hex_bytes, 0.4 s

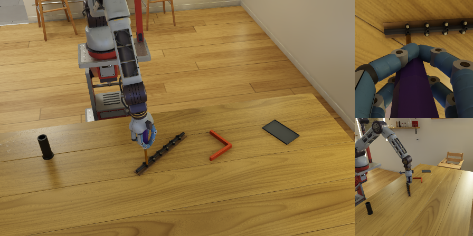R -120 973 1004, 9 99 5, 64 -10 76, 0, tips 22 0 143, 18 9 146, -18 4 143, -18 -6 146. Base. Camera 1125, 0 64 76, 100 -1 0

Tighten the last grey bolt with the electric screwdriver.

8027FB7FC800800800FFF800800800800800800800800800800800800800800800
